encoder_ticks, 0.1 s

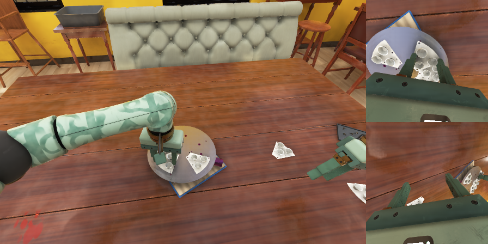R joints 32 98 -47 109 144 -71 11, 354 -410 864, 0 52 -86, -12 85 51, 84. L joints 82 11 -86 85 106 -107 91, 488 1 824, 0 0 -100, 29 96 0, 49. Torso joints 266. Base. Head -8 46. Camera 177 -12 1302, 69 -10 -72, -14 -99 0
2414,3161,1511,3287,3681,1242,2168,84,2984,2171,1066,3021,3256,826,3088,49,266,0,0,2048,1957,2567

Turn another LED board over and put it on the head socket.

2402,3193,1505,3251,3615,1233,2148,84,2984,2170,1065,3020,3255,824,3087,42,266,0,0,2048,1957,2567
